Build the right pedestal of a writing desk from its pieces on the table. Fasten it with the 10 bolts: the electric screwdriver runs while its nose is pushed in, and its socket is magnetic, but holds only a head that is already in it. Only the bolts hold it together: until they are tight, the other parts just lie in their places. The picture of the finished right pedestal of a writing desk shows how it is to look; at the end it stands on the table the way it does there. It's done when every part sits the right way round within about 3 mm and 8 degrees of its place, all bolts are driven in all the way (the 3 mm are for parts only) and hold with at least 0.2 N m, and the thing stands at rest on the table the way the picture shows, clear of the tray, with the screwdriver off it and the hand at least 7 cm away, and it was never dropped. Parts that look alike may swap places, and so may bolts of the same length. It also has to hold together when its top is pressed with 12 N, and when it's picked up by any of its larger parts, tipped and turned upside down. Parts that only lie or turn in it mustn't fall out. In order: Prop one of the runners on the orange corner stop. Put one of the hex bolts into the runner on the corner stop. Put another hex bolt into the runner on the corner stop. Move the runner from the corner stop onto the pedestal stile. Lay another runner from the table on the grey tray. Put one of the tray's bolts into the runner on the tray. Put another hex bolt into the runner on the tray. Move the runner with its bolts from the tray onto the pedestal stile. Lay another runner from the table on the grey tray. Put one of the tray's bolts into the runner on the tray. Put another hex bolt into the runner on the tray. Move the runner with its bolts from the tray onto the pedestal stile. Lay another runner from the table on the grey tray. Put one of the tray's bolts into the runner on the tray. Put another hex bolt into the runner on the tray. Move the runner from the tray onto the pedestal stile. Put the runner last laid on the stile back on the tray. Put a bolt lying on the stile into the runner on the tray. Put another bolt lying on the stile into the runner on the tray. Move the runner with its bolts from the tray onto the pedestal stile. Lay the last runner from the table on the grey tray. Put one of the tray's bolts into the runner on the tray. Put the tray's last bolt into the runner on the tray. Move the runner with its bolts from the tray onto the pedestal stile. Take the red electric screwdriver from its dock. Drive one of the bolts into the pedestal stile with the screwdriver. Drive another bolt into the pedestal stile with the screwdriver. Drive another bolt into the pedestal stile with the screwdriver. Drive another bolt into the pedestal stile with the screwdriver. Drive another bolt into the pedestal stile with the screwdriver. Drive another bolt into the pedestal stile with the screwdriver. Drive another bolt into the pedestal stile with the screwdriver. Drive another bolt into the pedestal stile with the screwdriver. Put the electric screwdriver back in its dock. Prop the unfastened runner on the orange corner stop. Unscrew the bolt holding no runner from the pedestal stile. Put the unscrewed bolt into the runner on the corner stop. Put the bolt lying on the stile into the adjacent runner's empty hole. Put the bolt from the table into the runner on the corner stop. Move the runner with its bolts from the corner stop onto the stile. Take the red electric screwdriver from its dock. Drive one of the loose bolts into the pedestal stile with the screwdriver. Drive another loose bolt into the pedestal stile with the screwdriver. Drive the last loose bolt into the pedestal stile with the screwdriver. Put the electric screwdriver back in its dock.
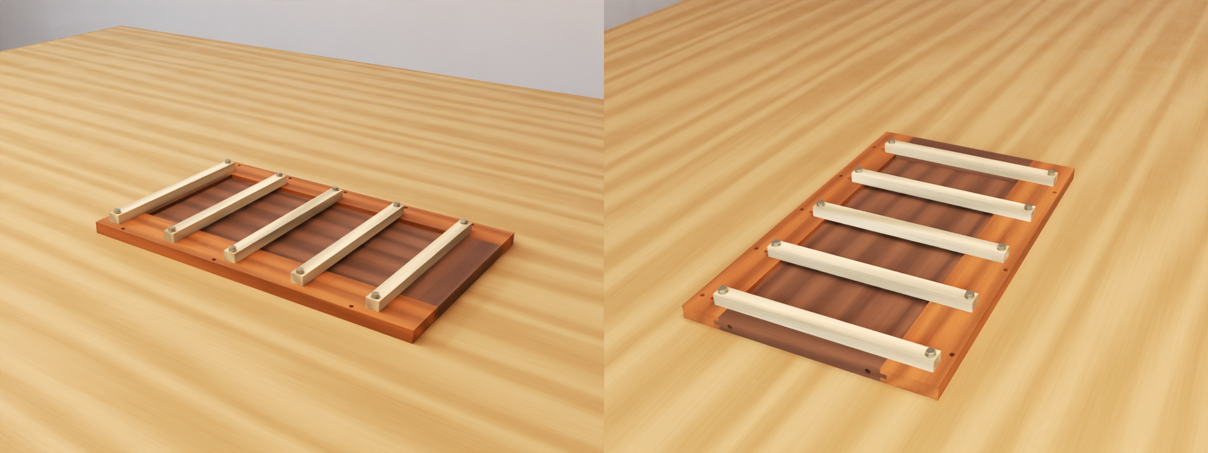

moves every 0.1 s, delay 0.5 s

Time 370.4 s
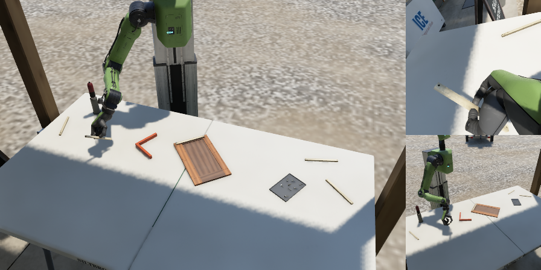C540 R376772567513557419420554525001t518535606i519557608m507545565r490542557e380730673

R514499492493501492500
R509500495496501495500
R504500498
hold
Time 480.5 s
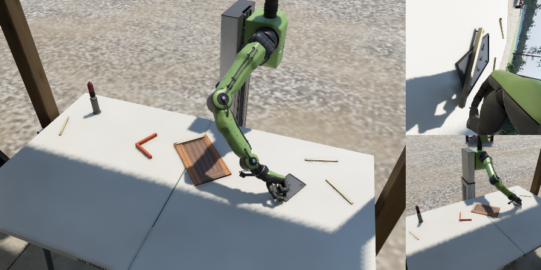C540 R588788485536556425583518553000t517539606i519552608m506544569r490541561e520704549

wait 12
R500503499501503500500
R501507498502507499500
R501506499501507499500
hold
hold
hold
hold
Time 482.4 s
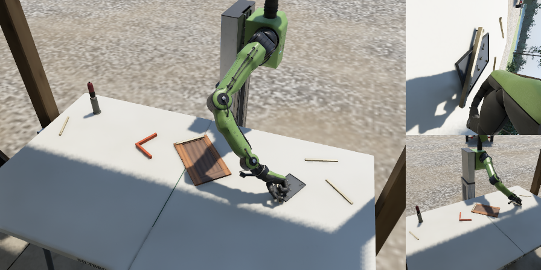C540 R588788485534557425584518552000t517539606i519552608m506544569r490541561e520704549

hold
hold
hold
hold
R500499500500500500500
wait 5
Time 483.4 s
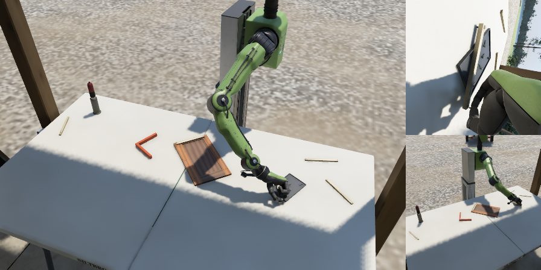C540 R588790484530557424587517547000t517539606i519552608m506544569r490541561e520706550

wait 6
R500501501
R500502501500501500500
hold
R500501500500501500500
R500501500500502500500
R501501500
hold
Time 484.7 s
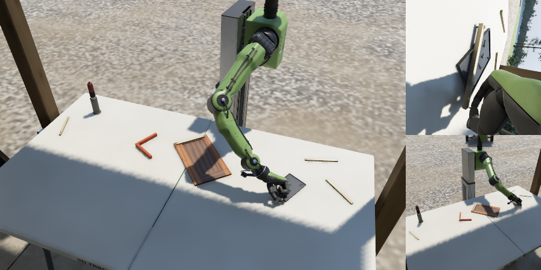C540 R588790485530557424587517547000t517539606i519552608m506544569r490541561e520706550

hold
R501500500500501500500
R502501500
R501500500500501500500
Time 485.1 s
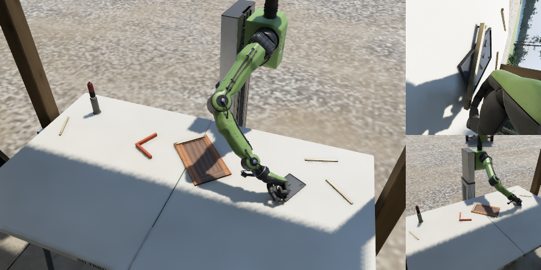C540 R588791484528557423588517545000t517539606i519552608m506544569r490541561e520707551

hold
R500500500
hold
hold
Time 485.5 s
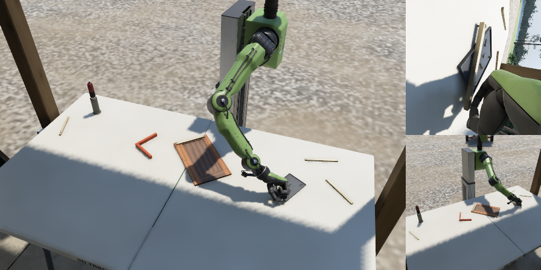C540 R588791484527557423588517544000t517539606i519552608m506544569r490541561e520708551

hold
hold
hold
hold
